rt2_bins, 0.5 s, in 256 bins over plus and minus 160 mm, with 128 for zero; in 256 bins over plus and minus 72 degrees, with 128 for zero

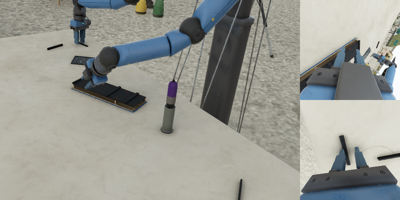R 314 -684 22, 0 0 -100, 97 23 0, 30. L 590 -93 93, 0 -69 -72, -1 -72 69, 30. Base. Camera 1216 1036 735, -57 -67 -48, -79 60 9

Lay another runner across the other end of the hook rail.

0 119 125 123 128 128 128 174 128 128 128 128 128 128 172 128 128 128
